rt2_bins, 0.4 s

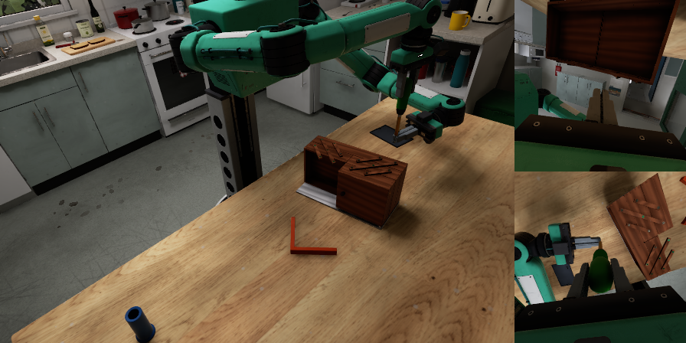R 594 125 1112, 0 0 -100, -20 -98 0, 34. L 596 135 949, -34 -93 -15, 94 -34 0, 1. Base. Camera 1002 -740 1544, -63 47 -61, 65 75 -10

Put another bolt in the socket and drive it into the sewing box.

0 128 129 130 128 128 128 254 128 128 128 128 128 128 255 128 128 128
